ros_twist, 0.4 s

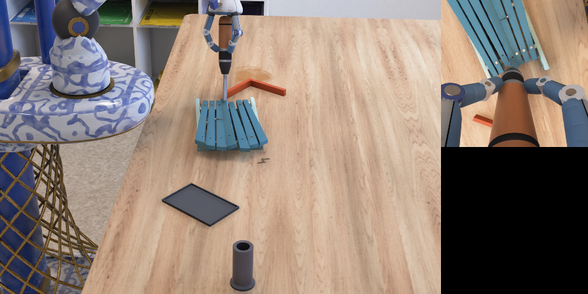R 396 234 178, -1 -33 -94, -68 69 -24, 29, tips 0 -24 145, 17 11 144, -18 13 145. Base. Camera 531 -1639 903, -7 87 -48, 100 8 0

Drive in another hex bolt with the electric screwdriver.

twist: {linear: {x: 0.000, y: 0.000, z: 0.000}, angular: {x: 0.00, y: 0.00, z: 0.00}}
gripper: {position: 0.014}
thumb: {thumb_x: 0.000, thumb_y: 0.000, thumb_z: 0.000}
index: {index_x: 0.000, index_y: 0.000, index_z: 0.000}
middle: {middle_x: 0.000, middle_y: 0.000, middle_z: 0.000}
cmd_vel: {linear: {x: 0.000, y: 0.000}, angular: {z: 0.000}}
